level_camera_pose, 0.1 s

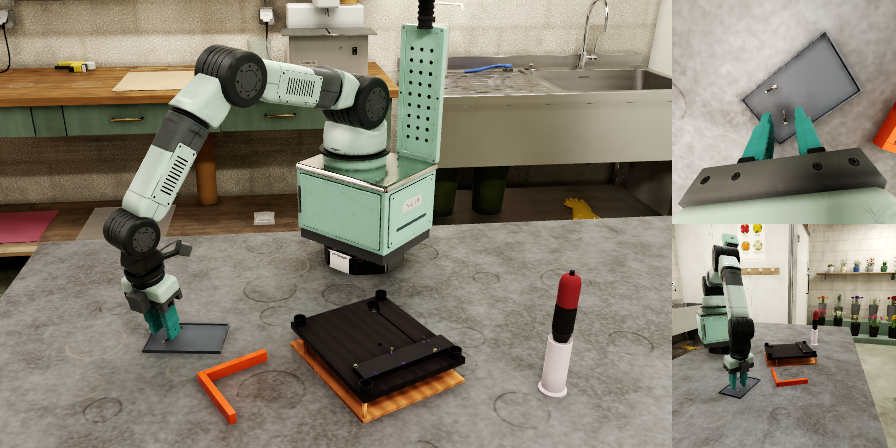R -325 677 1048, 10 98 19, 88 0 -48, 31. Camera 712, 0 40 92, 100 0 0
R419669512510598519588500452031

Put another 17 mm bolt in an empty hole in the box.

R419672512511598518586500449014
